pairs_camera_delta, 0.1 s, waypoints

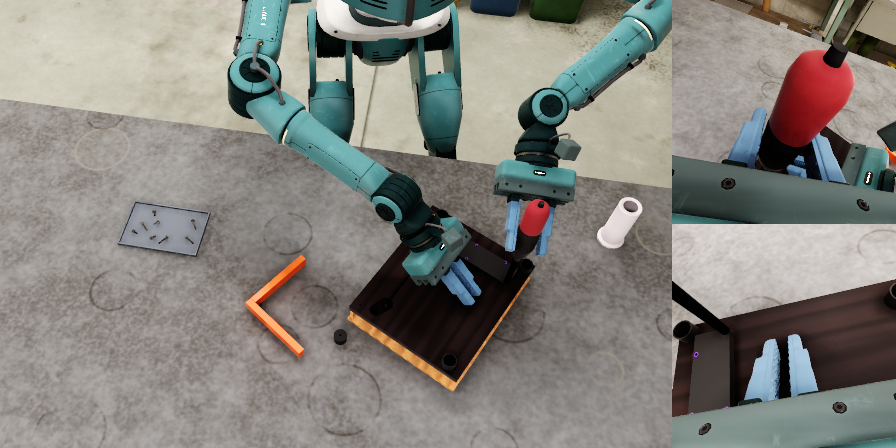R 219 114 1121, 60 74 31, -60 67 -44, 11. L 284 32 1018, -16 98 -13, -99 -16 0, 35. Base. Camera 1830, 0 -54 -84

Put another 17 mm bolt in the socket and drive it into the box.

R: position x=-3 y=+11 z=+23 rotation rx=+2.2 ry=-2.3 rz=+1.4 | L: position x=+3 y=+3 z=+1 rotation rx=+1.9 ry=+0.9 rz=-1.2 grip=-26 | base forward=+0 left=+0 turn_left=+0.0
